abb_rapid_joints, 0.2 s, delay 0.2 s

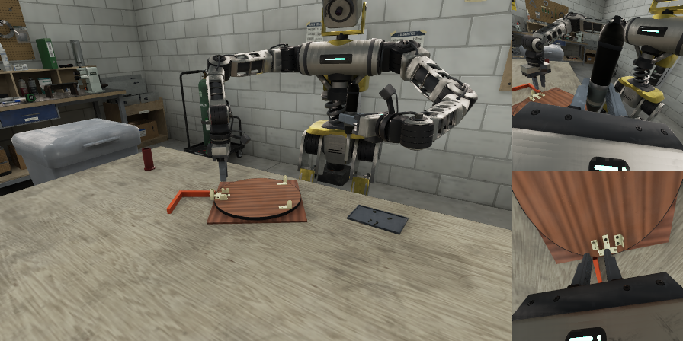R joints 87 38 -114 76 -85 65 99, 512 -247 85, -1 0 -100, 88 47 -1, 24. L joints 62 36 -63 58 -25 106 -96, 439 138 298, -56 -83 0, -83 56 -3, 30. Torso joints 443. Base. Camera 1280 328 481, -80 -47 -37, -49 87 -4
T_ROB_R: MoveAbsJ [87.3,37.8,-114.2,76.2,-85.5,64.9,99.5], vmax, fine, tool0;
T_ROB_R: g_MoveTo 23.7;
T_ROB_L: MoveAbsJ [62.0,35.8,-62.8,58.4,-25.5,106.2,-95.7], vmax, fine, tool0;
T_ROB_L: g_MoveTo 30.3;
Set_torso [442.8];
Set_base [0.0,0.0,0.0];

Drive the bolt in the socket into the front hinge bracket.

T_ROB_R: MoveAbsJ [90.9,39.7,-113.2,80.1,-85.1,68.3,93.8], vmax, fine, tool0;
T_ROB_R: g_MoveTo 27.8;
T_ROB_L: MoveAbsJ [60.6,33.8,-63.1,59.5,-26.7,103.2,-96.4], vmax, fine, tool0;
T_ROB_L: g_MoveTo 20.7;
Set_base [0.0,-0.1,0.0];
